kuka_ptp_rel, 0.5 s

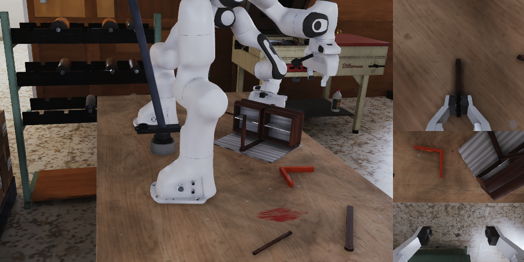R joints 13 -4 6 123 0 61 18, 558 -192 335, 0 0 -100, 0 100 0, 80. L joints -7 41 -1 106 25 63 23, 592 375 22, -39 -43 -82, -75 66 0, 6. Camera -231 -1581 674, 22 91 -34, 98 -22 3

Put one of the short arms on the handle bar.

L: PTP_REL {A1 0.18, A2 -4.62, A3 -0.26, A4 1.35, A5 -0.59, A6 3.04, A7 1.39}
L: GRIP(0.0)
